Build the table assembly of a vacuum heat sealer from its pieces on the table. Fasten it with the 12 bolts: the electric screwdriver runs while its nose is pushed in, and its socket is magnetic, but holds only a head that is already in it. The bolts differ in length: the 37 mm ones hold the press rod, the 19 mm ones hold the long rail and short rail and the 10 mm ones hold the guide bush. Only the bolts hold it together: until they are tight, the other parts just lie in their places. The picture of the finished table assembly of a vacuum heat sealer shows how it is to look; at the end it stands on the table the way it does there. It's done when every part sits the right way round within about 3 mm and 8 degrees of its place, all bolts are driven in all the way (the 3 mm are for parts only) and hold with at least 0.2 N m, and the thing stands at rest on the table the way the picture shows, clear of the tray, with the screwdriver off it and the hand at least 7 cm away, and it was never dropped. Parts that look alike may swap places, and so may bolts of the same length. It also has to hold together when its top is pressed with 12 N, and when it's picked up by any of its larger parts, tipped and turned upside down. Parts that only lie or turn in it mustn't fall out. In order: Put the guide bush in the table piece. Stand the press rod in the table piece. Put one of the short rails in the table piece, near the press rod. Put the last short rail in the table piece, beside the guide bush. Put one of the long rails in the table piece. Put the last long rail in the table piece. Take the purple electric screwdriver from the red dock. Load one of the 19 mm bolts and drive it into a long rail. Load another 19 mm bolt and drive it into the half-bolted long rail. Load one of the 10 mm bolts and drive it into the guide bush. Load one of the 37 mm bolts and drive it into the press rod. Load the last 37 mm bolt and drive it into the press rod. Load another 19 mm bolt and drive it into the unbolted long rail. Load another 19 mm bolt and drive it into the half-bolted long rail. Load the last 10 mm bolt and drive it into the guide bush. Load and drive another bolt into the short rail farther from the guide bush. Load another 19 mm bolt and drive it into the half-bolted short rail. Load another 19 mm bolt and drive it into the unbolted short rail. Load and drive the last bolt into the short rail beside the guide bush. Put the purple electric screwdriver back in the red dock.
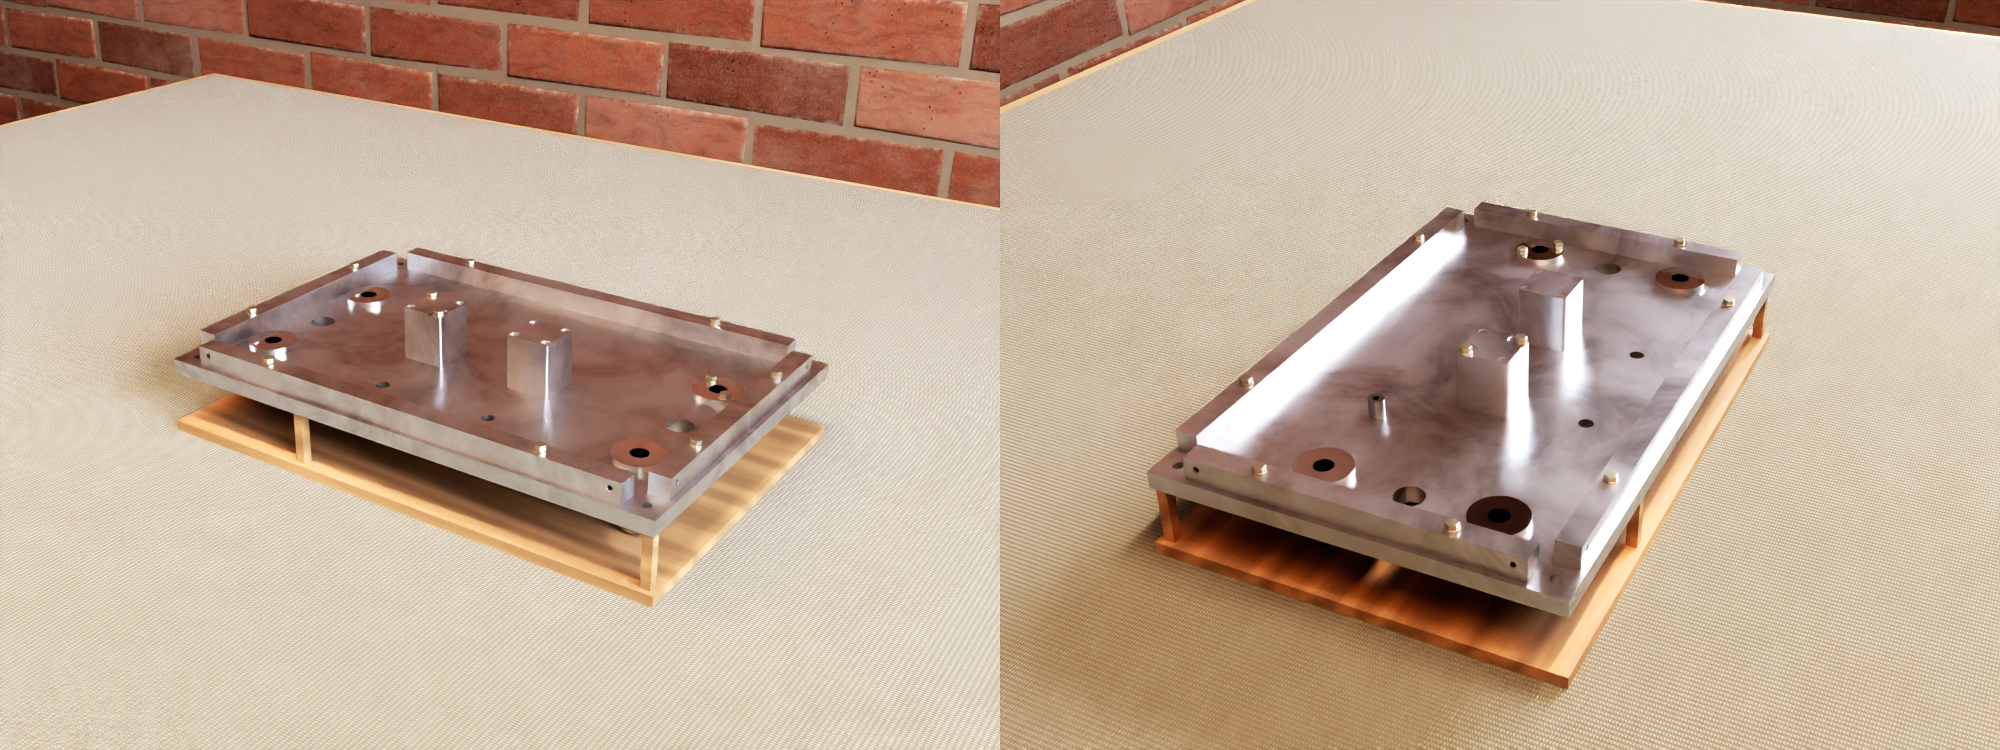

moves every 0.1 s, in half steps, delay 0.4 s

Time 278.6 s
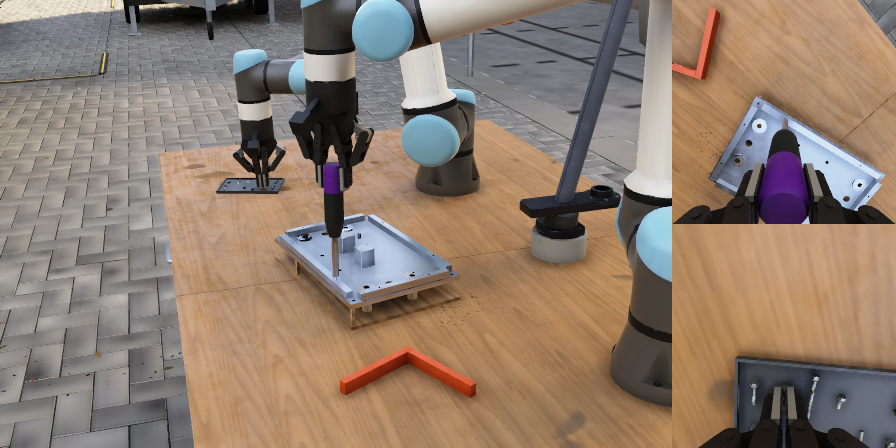C522 R453654695503600500400503502002 L498601543500600500414500551031

hold
hold
hold
hold
hold
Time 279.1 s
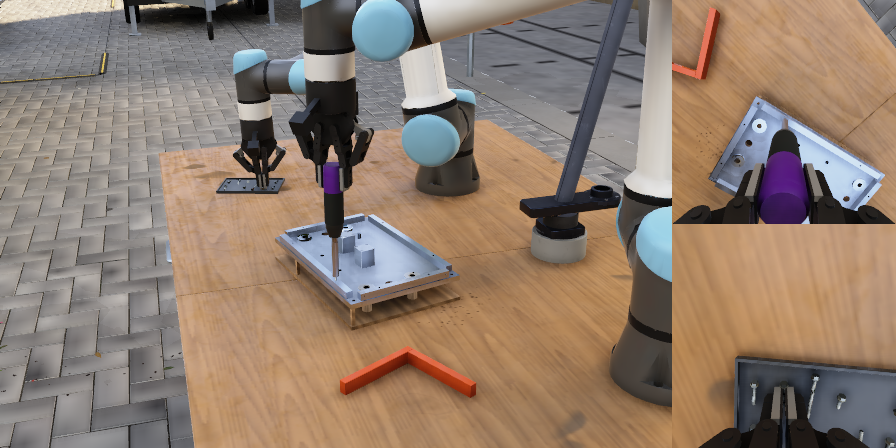C522 R453654695503600500400503502002 L498601543500600500414500551031

hold
hold
hold
hold
hold
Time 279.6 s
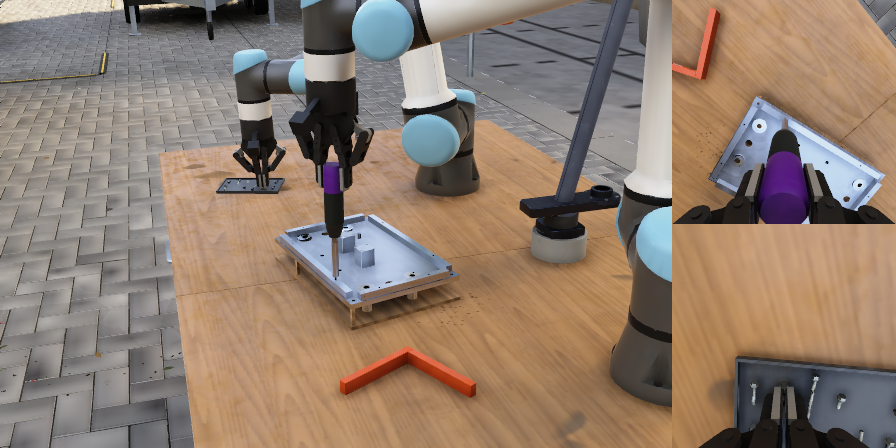C522 R453654695503600500400503502002 L498601543500600500414500552031

hold
hold
hold
R500496500 L502512500
R502488498
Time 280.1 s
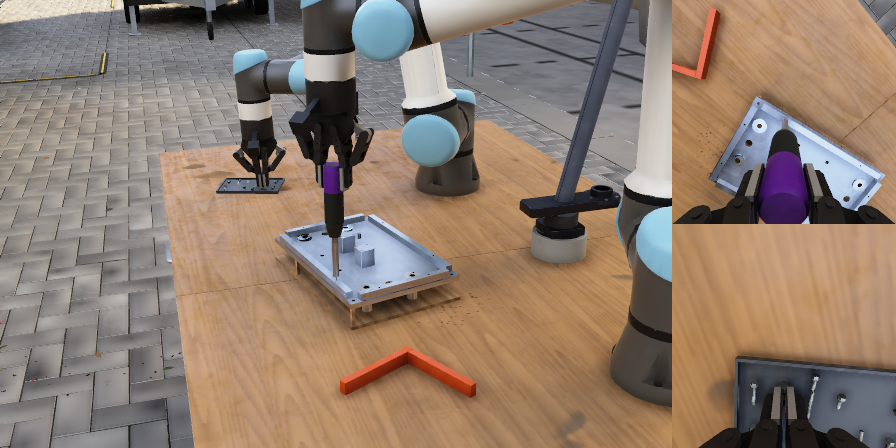C522 R453654695503600500400503502002 L498601543500600500414500551031

R509476489497496496500
R519472479493492491500 L502514500
R535470463490488485500
R547476449485484480500
R558480437481480476500
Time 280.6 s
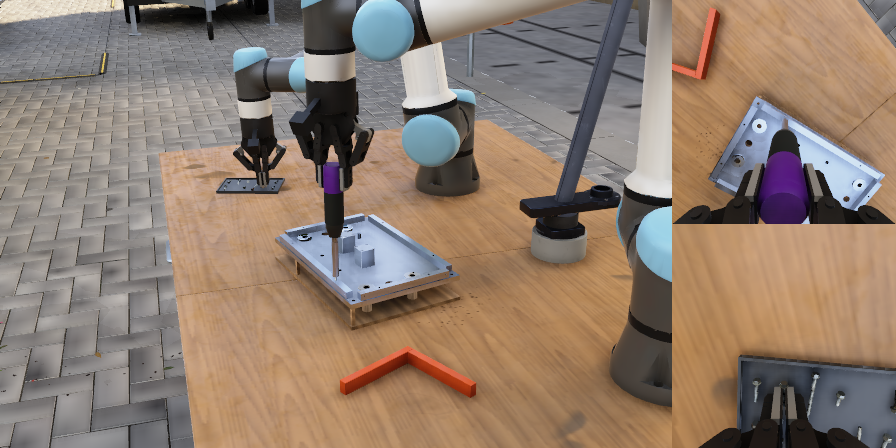C522 R453652695504600500400504502002 L498601543500600500414500551031

R565484428476478471500
R570484422474476469500
R574484419472474470500
R572486423470476472500
R570486426470478474500
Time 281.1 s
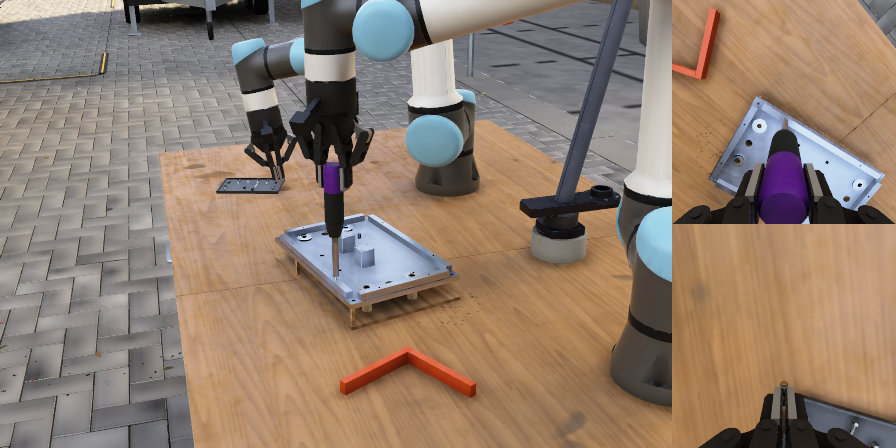C522 R465645682520597489403518486002 L498601543500600500414500551031

R570486426468480474500 L500514500
R574484421464480473500
R572484421464482475500
R568484424464482477500 L502514500
R564486426464484477500
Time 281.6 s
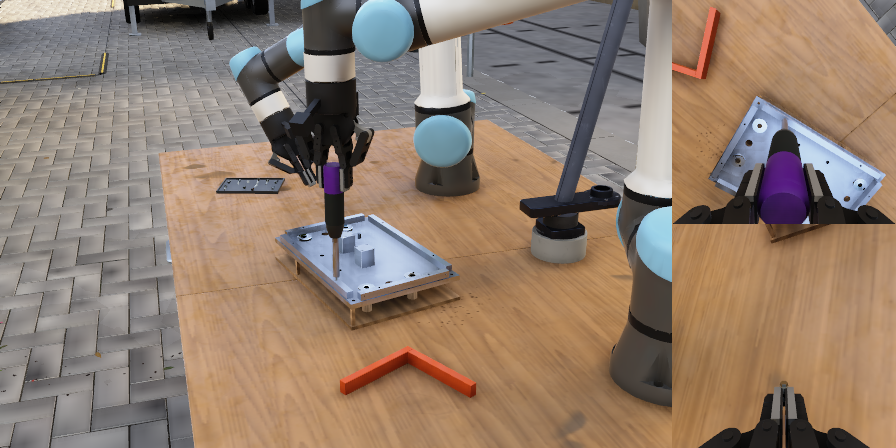C522 R484641661547584474416534458002 L498601543500600500414500551031

R566486426462486477500
R570484424460486477500 L500514500
R570482422459488479500
R568484424461490479500 L502514500
R565486428461494479500
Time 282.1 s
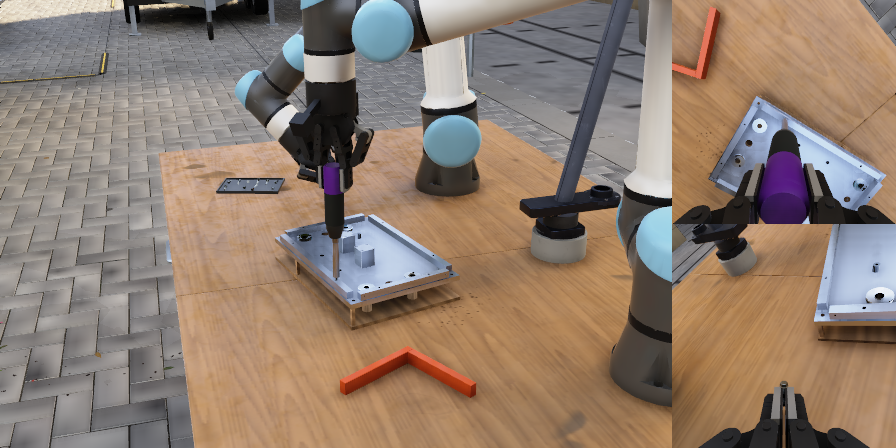C522 R503637640568561460432533434002 L498601543500600500414500551031

R565484428459494479500
R563484431461496481500 L500514500
R560486435465498483500
R551488444470500484500
R535492461476500489500 L502514500
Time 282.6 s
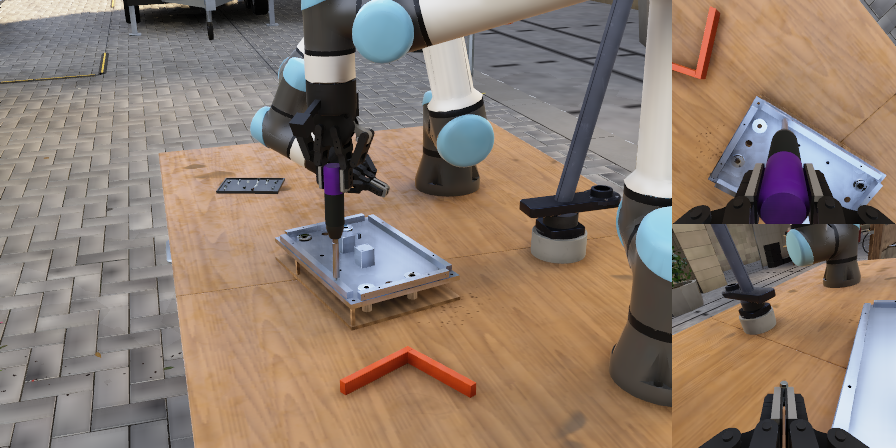C522 R522633619582531452445517418002 L498601543500600500414500551031

R519496477485500494500
R509500491 L500514500
hold
L500514500
hold
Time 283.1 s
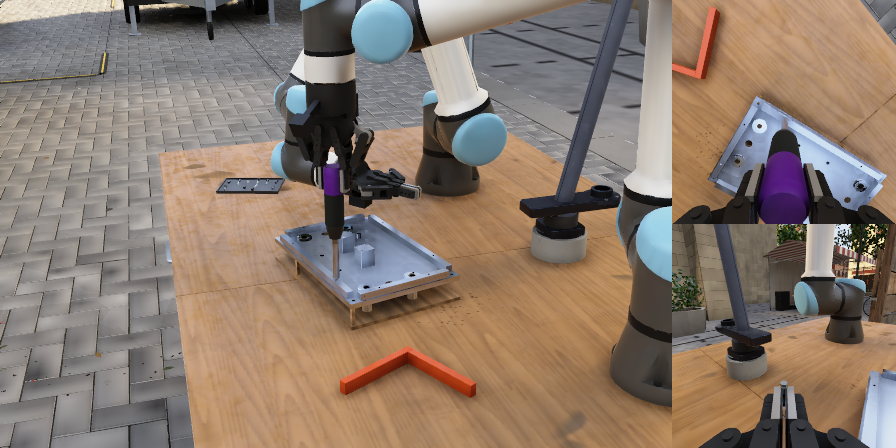C522 R534629606586508449449501414002 L498601543500600500414500551031

L502514500
hold
hold
L500514498
hold
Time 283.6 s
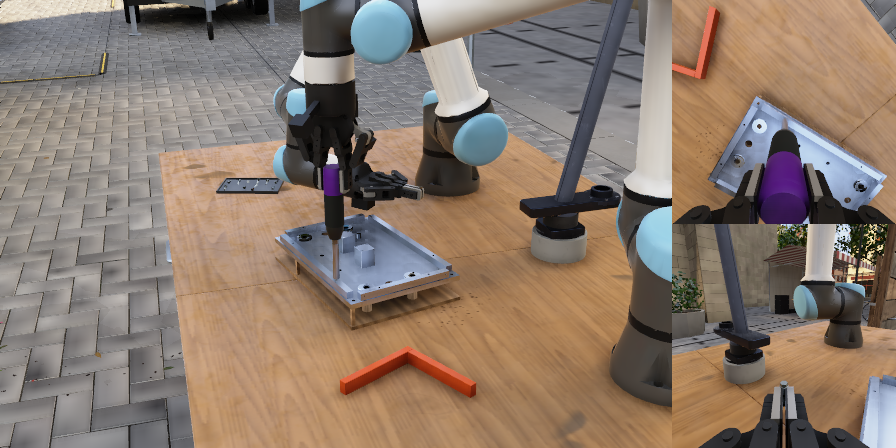C522 R535629604586506449449500414002 L498601543500600500414500551031

L502514500
L502514500500500502500
hold
L500514500
hold
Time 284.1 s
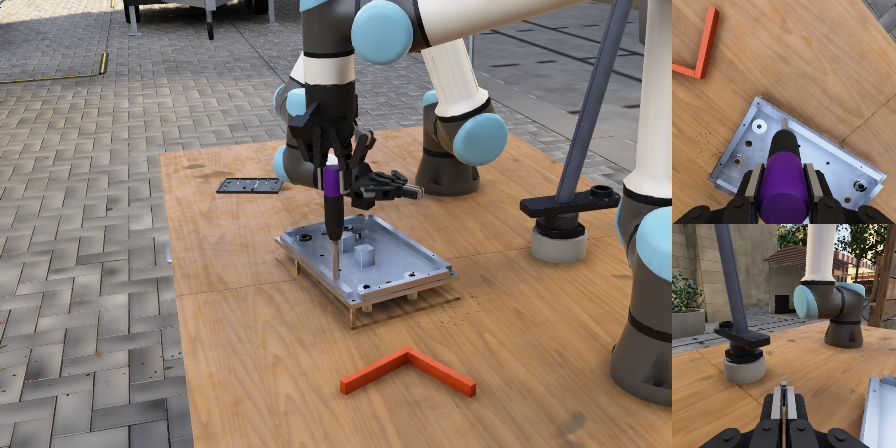C522 R535629604586506449449500414002 L498602543500600500414500551031

hold
L502514500
hold
hold
hold
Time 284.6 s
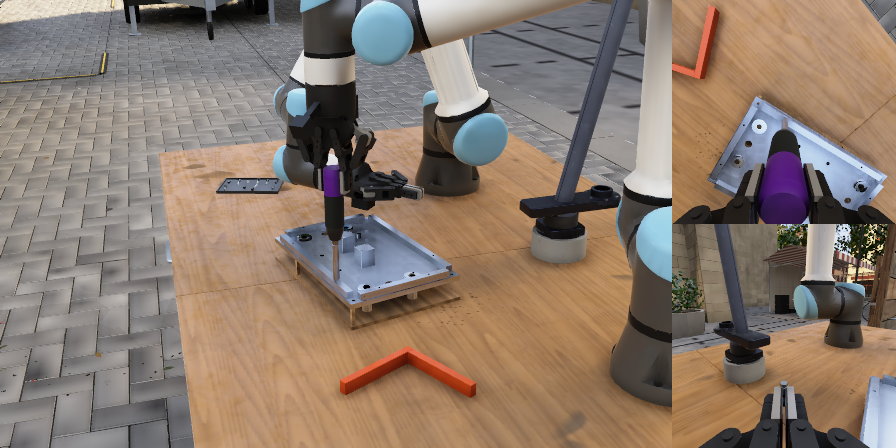C522 R535629604586506449449500414002 L498602543500600500414500551031

hold
hold
hold
hold
hold
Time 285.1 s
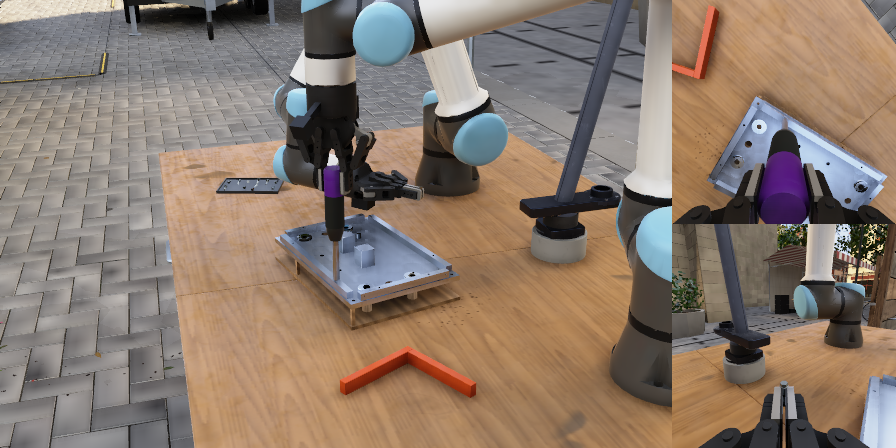C522 R535629604586506449449500414002 L498602543500600500414500551031

hold
hold
hold
hold
hold
